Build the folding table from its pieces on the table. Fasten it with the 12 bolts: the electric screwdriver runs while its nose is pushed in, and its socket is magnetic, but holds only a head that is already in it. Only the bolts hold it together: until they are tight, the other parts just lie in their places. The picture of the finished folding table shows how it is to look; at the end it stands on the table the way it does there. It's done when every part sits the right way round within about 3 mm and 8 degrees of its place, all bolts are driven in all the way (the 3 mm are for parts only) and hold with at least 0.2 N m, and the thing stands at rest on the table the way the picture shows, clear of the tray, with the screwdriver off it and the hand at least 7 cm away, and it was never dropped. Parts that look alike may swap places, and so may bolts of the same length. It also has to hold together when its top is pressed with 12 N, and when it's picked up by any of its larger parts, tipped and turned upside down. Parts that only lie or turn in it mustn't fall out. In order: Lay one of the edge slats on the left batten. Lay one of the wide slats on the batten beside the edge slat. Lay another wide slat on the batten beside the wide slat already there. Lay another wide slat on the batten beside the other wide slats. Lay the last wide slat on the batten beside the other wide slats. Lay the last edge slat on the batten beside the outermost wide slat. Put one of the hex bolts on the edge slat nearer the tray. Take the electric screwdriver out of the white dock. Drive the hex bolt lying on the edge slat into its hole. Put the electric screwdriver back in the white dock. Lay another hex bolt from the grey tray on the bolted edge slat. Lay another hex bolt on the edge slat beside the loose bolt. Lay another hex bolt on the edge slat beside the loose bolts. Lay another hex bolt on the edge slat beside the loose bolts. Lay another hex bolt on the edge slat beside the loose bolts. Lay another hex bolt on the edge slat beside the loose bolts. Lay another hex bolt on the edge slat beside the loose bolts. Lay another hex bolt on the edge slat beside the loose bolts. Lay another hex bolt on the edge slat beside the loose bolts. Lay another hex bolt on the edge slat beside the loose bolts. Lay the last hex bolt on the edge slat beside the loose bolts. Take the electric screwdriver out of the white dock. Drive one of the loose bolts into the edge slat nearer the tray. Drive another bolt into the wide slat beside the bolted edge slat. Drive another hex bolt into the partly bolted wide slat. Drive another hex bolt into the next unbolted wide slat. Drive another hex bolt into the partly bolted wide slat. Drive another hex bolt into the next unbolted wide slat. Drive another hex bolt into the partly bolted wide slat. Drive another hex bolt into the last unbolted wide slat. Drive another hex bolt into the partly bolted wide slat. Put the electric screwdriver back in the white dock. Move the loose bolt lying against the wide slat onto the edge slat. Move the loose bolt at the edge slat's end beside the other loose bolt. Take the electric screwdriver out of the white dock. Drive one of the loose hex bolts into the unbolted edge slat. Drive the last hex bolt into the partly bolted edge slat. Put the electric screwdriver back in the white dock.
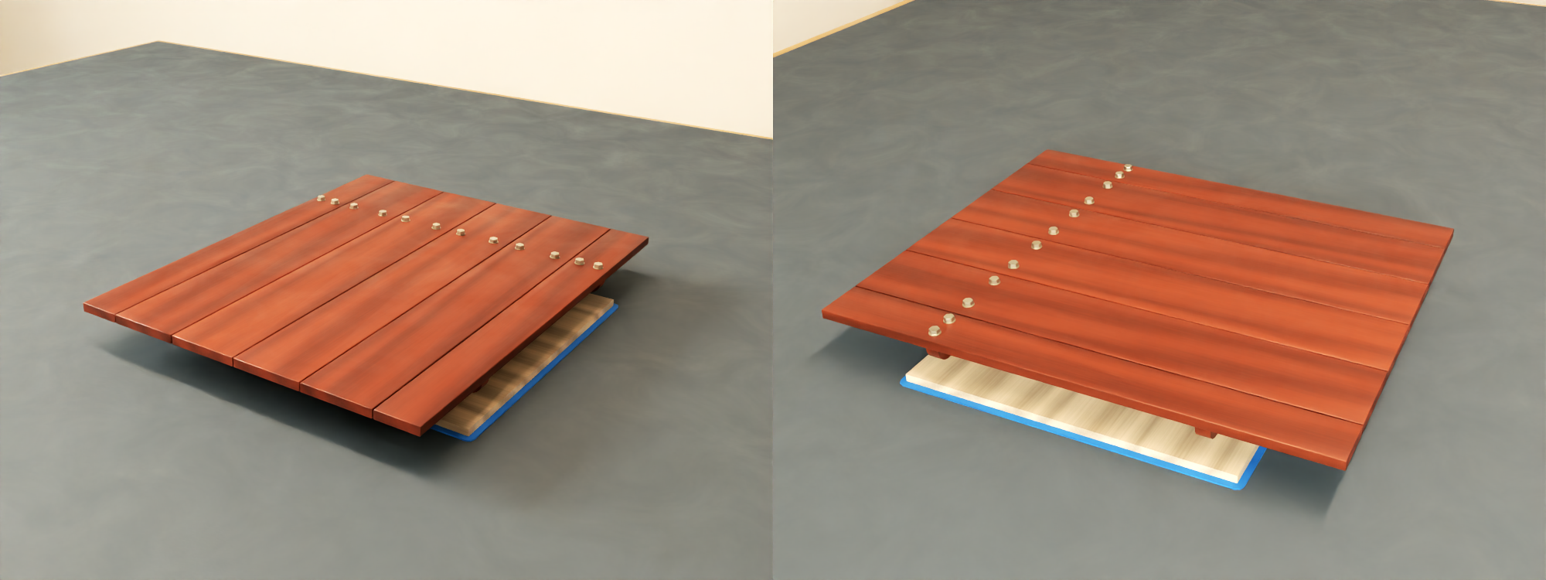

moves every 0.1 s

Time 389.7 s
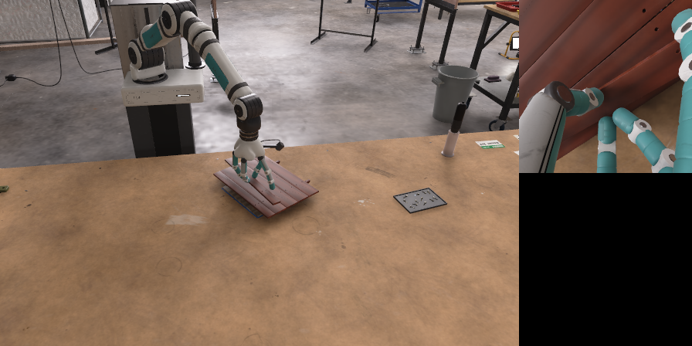C534 R493697531500600500417500445017t500483647i589471645m508514646r492514646l412471645e434586599

R548498521500497499500
R547498520500497499500
R547499520500497499500
R547499520500497499500
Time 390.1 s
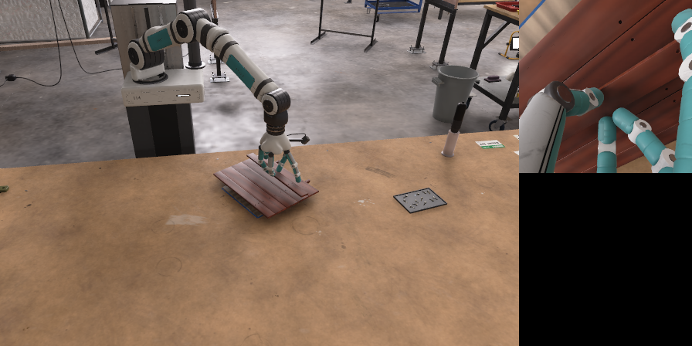C534 R514697540500600500419500441017t500483647i589471645m508514646r492514646l412471645e443594602

R546499519500497500500
R541499517500497500500
R530501512
R517501506500499499500
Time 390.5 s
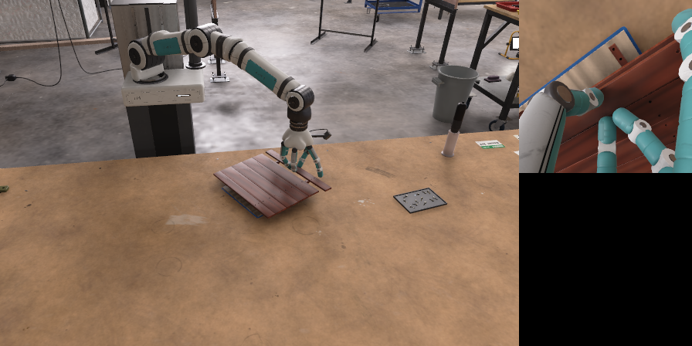C534 R531697546500600500422500438017t500483647i589471645m508514646r492514646l412471645e452607605

R507501503
hold
hold
hold
hold
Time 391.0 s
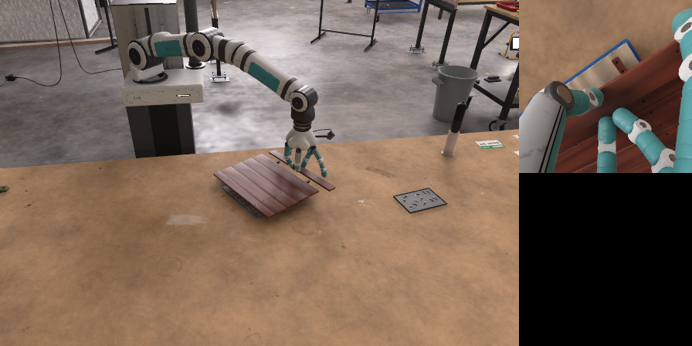C534 R533698547500600500422500437017t500483647i589471645m508514646r492514646l412471645e453609605

hold
hold
R497499504
R494501511499500501500
R490503520498500502500
